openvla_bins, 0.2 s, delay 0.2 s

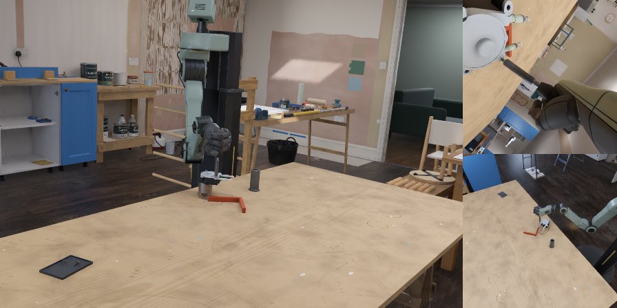R -78 -23 1855, -33 24 -91, 94 20 -29, 0, tips 44 75 124, 27 47 79, 7 46 79, -13 43 72. Base. Camera 615, 7 -97 -22

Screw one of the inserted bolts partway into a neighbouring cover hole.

128 129 128 128 128 128 0 128 128 128 128 128 128 128 128 128 128 128 128 128 128 128
